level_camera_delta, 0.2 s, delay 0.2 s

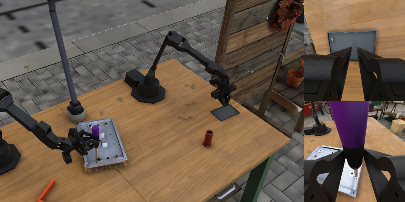R -167 1229 1229, 78 37 51, 55 0 -83, 31. L 511 1363 1695, 23 97 -9, -86 16 -48, 12. Camera 2194, 4 63 78, 100 -7 0

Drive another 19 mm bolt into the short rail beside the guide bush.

R500500500500500500490 L557523529516488507501
